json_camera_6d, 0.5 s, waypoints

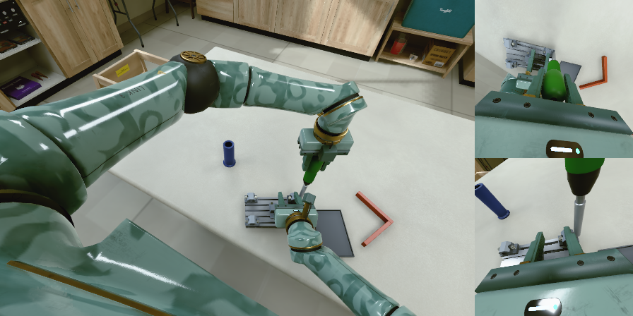R 161 121 739, 0 -42 91, 100 -1 0, 39. L 204 21 623, 1 61 79, 100 -1 -1, 36. Base. Camera 718, 0 -61 -79
{"right": {"position": [0.161, 0.121, 0.739], "rotation": [-0.007, -0.910, -0.415, 1.000, -0.006, -0.004], "gripper": 0.039}, "left": {"position": [0.204, 0.021, 0.623], "rotation": [-0.002, -0.794, 0.608, 1.000, -0.007, -0.006], "gripper": 0.036}, "base": [0.000, 0.000, 0.000]}

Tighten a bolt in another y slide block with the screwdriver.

{"right": {"position": [0.161, 0.124, 0.740], "rotation": [-0.002, -0.913, -0.408, 1.000, -0.002, -0.002], "gripper": 0.039}, "left": {"position": [0.203, 0.023, 0.624], "rotation": [-0.001, -0.790, 0.613, 1.000, -0.004, -0.004], "gripper": 0.026}, "base": [0.000, 0.000, 0.000]}
